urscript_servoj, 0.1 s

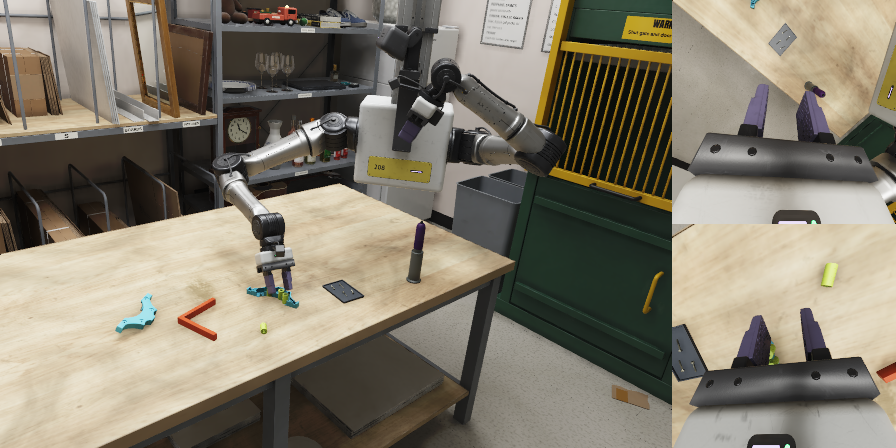R joints 56 56 -74 102 -114 50 6, 559 -272 87, 41 33 -85, 63 -78 0, 38. L joints 102 25 -60 101 116 -97 -12, 422 24 519, -8 -41 -91, -99 16 1, 36. Torso joints 313. Base. Camera 1808 55 834, -91 -13 -39, -17 98 7
servoj([0.9859, 0.9858, -1.2859, 1.7753, -1.9818, 0.8765, 0.1104]) # right
rq_move(152) # right
servoj([1.7802, 0.4283, -1.0504, 1.7572, 2.0237, -1.6894, -0.2120]) # left
rq_move(158) # left
set_torso([0.313])
set_base([0.000, 0.000, 0.0000])

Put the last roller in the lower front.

servoj([1.1156, 0.7943, -1.3155, 1.4958, -1.9233, 1.1807, 0.1572]) # right
servoj([1.7798, 0.4292, -1.0499, 1.7574, 2.0245, -1.6882, -0.2097]) # left
set_base([0.000, 0.000, 0.0003])
